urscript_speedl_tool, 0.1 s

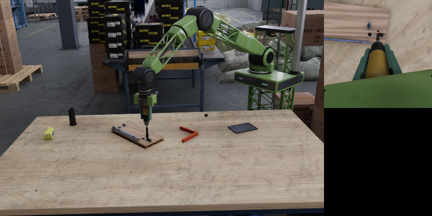R -107 695 1613, -1 100 -1, 90 0 -45, 34. Base. Camera 845, -1 37 93, 100 3 0

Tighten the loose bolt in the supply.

speedl(in_tool([0.000, 0.000, 0.000, 0.00, 0.00, 0.00]), a=5)
rq_move(196)
set_base([0.000, 0.000, 0.00])
